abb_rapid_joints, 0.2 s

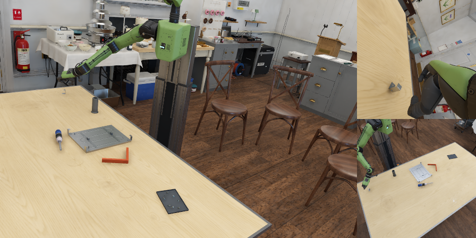R joints -22 58 76 -62 70, 259 -696 831, -35 -40 -85, 52 -83 18, 24, tips 16 20 107, 16 74 108, 7 43 74, -10 40 66. Torso joints 769. Base. Camera 2022 846 1657, -86 -31 -40, -39 91 15
MoveAbsJ [-22.0,57.8,76.5,-62.2,69.7], vmax, fine, tool0;
g_MoveTo 24.2;
Set_thumb [16.4,19.6,106.6];
Set_index [16.4,74.4,107.5];
Set_middle [6.5,43.2,74.1];
Set_ring [-9.9,40.4,66.3];
Set_torso [769.4];
Set_base [0.0,0.0,0.0];

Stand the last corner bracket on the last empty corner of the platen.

MoveAbsJ [-23.7,59.3,78.7,-63.8,71.5], vmax, fine, tool0;
g_MoveTo 24.4;
Set_thumb [16.4,19.3,107.0];
Set_index [16.3,74.5,107.6];
Set_middle [6.5,43.3,73.7];
Set_ring [-9.9,40.4,66.4];
Set_torso [747.5];
